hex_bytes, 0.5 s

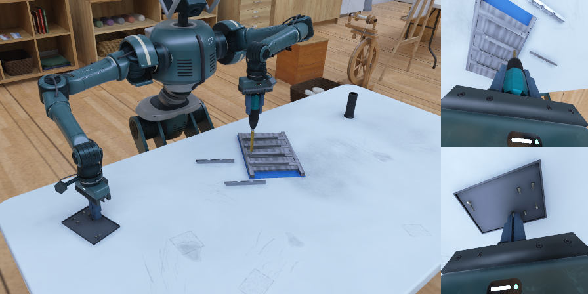R -351 800 956, 0 100 -1, -75 1 66, 2. L 134 613 1317, 0 100 -1, -95 0 -30, 33. Base. Camera 1575, 1 50 86, 100 -3 0

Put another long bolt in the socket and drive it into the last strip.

800800800800800800FED7E3800821800800800FF3800800800
